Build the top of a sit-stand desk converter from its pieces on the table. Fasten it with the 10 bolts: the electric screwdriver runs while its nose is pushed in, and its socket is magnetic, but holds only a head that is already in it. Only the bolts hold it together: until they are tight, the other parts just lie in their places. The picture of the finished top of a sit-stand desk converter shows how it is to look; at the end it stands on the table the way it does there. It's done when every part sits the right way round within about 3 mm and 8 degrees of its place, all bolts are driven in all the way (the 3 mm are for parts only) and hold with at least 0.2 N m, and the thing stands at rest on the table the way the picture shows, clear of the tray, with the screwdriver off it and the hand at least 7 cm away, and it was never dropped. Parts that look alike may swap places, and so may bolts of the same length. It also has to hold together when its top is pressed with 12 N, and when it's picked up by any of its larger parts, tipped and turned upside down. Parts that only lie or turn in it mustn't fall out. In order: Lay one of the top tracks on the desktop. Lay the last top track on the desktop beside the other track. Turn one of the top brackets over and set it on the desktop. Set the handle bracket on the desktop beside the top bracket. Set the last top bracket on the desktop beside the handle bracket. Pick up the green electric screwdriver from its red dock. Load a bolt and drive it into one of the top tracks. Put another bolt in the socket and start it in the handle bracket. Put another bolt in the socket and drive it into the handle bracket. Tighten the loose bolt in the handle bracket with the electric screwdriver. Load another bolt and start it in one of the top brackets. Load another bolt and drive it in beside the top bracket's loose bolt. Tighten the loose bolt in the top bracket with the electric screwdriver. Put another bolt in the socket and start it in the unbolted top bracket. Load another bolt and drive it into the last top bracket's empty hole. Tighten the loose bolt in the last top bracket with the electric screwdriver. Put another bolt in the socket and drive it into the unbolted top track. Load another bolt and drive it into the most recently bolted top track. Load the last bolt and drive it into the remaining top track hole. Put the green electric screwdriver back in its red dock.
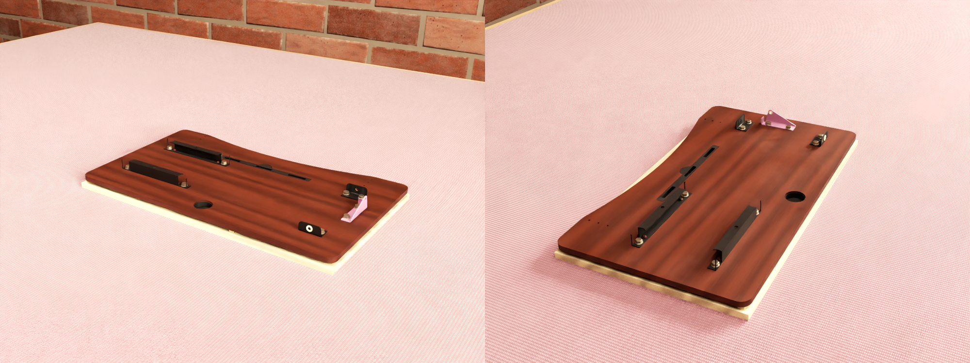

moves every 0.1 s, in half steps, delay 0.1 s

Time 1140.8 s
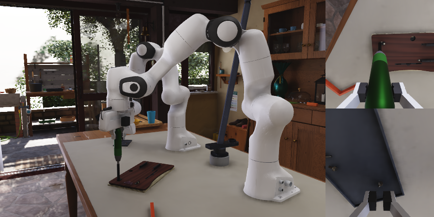C508 R427617719499600500413499550009e478470699 L451570539497600503545499589033e557466517

R500500500499534498500
R501500502499530498500e493500483
R501500502500524500500
R500500500500518500500
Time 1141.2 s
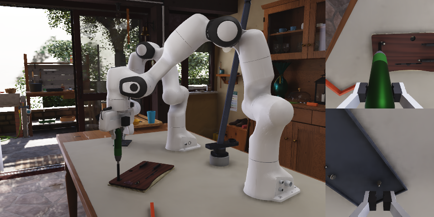C508 R427617720499600499427500568009e477470696 L451570539497600503545499589033e557466517

hold
hold
hold
hold
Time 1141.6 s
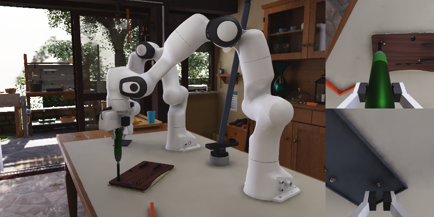C508 R427617720499600499430500571009e477470696 L451570539497600502545499589033e557466517

hold
hold
hold
hold
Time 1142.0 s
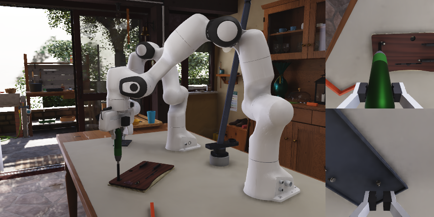C508 R427617720499600499429500571009e477470696 L451570539497600502545499589033e557466517

hold
hold
hold
hold
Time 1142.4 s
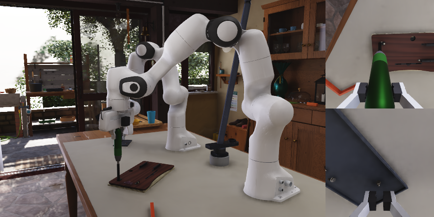C508 R427617720499600499429500571009e477470696 L451570539497600502545499589033e557466517

R503504501e492502491
R504512499
R504514499
R503510501 L500500500
